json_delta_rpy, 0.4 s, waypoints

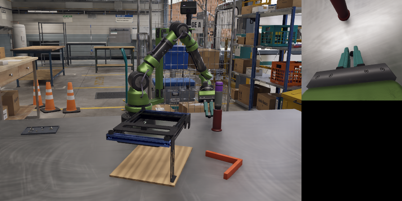R 250 263 35, 36 -45 -81, -83 -56 -6, 15. Camera 859 -1052 431, -58 78 -22, 80 60 0

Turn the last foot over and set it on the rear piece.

{"arm": {"position": {"x": 16.0, "y": -8.0, "z": 4.0}, "rotation": {"roll": -9.9, "pitch": -5.4, "yaw": 12.7}, "grip": 0.00}}
